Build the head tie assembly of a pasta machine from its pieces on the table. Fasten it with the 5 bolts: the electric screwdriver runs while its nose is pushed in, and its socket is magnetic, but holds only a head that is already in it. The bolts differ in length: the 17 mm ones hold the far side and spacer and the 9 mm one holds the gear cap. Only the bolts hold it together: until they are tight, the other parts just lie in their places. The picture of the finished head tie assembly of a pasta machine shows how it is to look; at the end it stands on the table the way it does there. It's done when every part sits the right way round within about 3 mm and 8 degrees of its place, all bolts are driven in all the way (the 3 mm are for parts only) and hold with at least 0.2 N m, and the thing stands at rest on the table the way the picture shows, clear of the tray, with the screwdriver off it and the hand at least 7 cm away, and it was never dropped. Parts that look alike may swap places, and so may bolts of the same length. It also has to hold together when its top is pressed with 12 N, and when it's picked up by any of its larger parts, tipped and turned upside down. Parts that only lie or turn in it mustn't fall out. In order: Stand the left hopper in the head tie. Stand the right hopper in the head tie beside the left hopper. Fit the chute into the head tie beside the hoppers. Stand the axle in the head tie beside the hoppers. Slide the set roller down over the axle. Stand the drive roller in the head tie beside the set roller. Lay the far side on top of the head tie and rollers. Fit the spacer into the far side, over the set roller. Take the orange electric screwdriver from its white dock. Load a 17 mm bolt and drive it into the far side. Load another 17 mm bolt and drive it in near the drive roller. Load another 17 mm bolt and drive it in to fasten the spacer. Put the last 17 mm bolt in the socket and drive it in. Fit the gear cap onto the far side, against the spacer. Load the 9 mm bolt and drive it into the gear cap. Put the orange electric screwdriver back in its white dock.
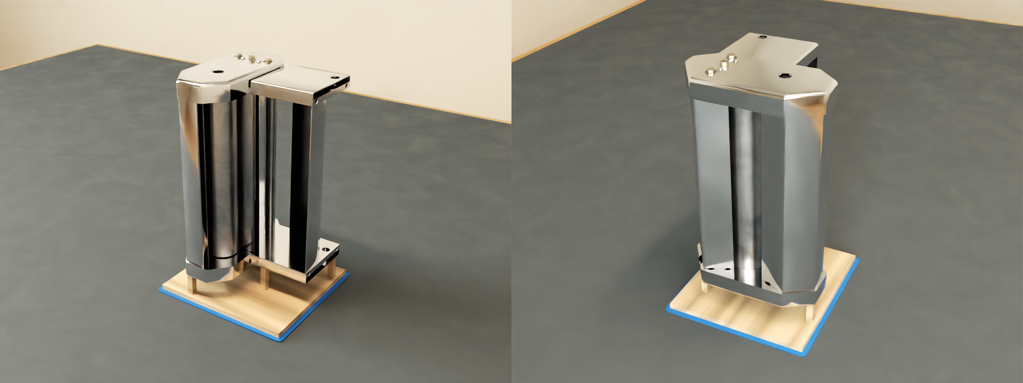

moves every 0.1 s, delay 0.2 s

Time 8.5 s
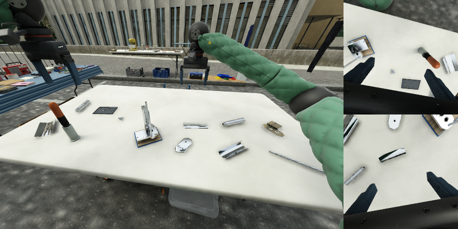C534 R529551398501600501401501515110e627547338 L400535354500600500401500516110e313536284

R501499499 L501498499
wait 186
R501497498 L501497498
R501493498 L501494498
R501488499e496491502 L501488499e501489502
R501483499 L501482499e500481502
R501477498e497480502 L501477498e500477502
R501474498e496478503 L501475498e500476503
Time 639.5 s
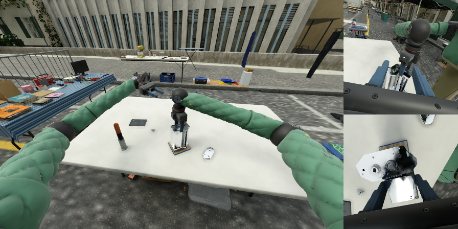C534 R511618387500600500539500408062e623586334 L482577420582518446445501416051e368591346

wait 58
R501500499500500501514
R501500499500500501508
hold
hold
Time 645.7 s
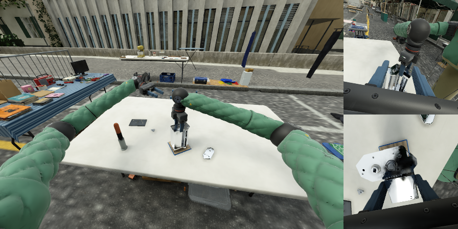C534 R511618387499600500539500408062e624586334 L482577420582518446445501416051e368591347

R500494498
R500483498e499481505
R501475499e501470506
R501471499e500472506
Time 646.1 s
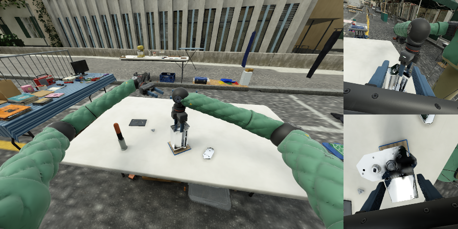C534 R511617386499600500539500408070e623586334 L482577420582518446445501416051e368591346

R501473498e499472505
R501475499e499472504
R501481500
R501492499
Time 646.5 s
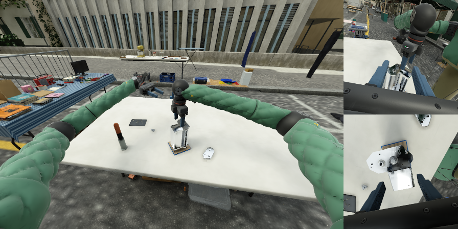C534 R511606387499600500539501408070e625573336 L482577420582518446445501416051e368592346

R501497499
hold
hold
hold
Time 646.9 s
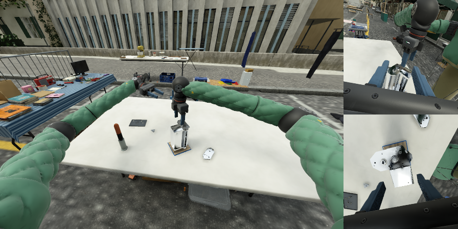C534 R511603387499600500539500408070e625568336 L482578420582518446445501416051e368592346

hold
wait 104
B500505500
B500513500
B500521500
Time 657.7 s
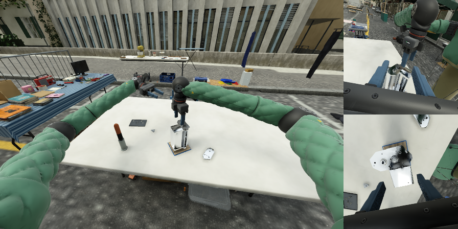C534 R511604387499600500539500408070e625568336 L482578420582518446445501416051e368592346

B499529500
B499536500
B500543500
B500547500
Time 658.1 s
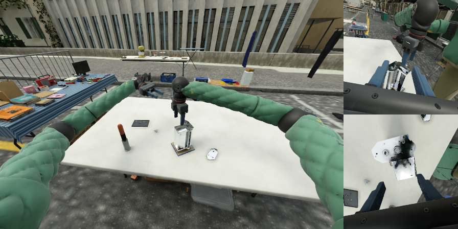C534 R510604387499600500539501408070e624568337 L481578420582518446445501416051e366592346

B499551500
B499552501
B499553501
B499552500
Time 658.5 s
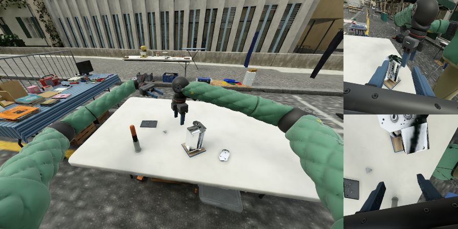C534 R511604387499600500539500408070e625568336 L481578420582518446445501416051e367592346

B499550500
B499546501
B500541501
B500535500
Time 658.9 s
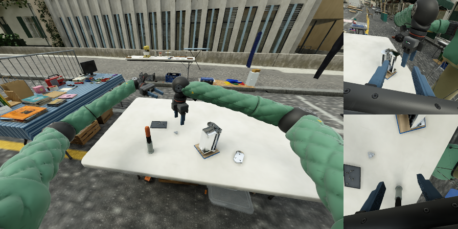C534 R511603387499600500539500408070e626568336 L482578420582518446445501416051e368592346

B499528500
B499519501
B500511500
hold
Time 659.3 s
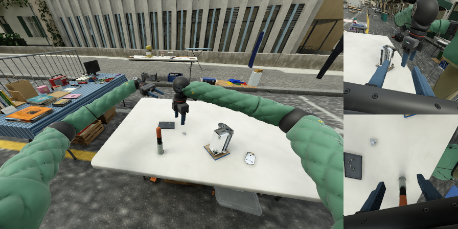C534 R512604387499600500539500408070e627568336 L483578420582518446445501416051e369592346

hold
hold
hold
hold
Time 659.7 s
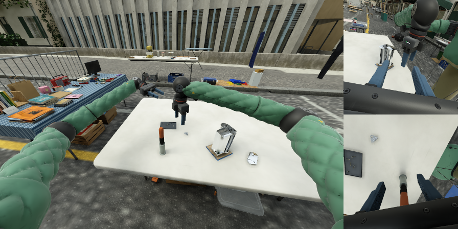C534 R512604387499600500539501408070e626568336 L483578420582518446445501416051e368592347

hold
hold
hold
hold
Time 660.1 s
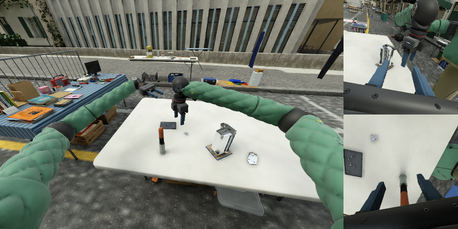C534 R511604387499600500539500408070e625568336 L482578420582518446445501416051e368592346

hold
hold
hold
hold
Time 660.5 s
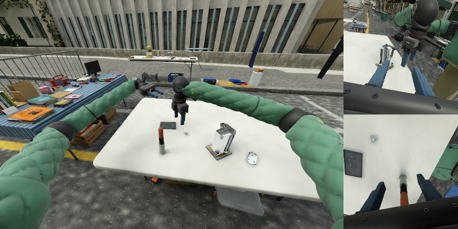C534 R511604387499600500539501408070e625568336 L482578420582518446445501416051e367592346

hold
hold
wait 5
R505496497500499500500 L503502498502501501504
R515491494500495500500 L508510499508502502500
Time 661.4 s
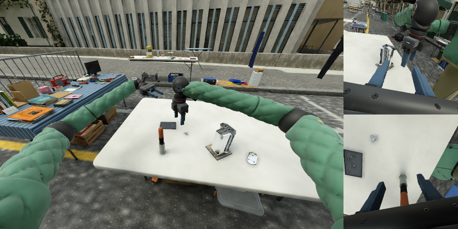C534 R511604387499600500539500408070e625568336 L482578420582518446445501416051e368592346

R526484491500491500500 L515519499515504503500
R535478489500489500500e526485485 L521529500522508505500
R535478489500489500500e528472484 L523535500526511506503
R528482490500490500500 L524537500527513506500e528499517
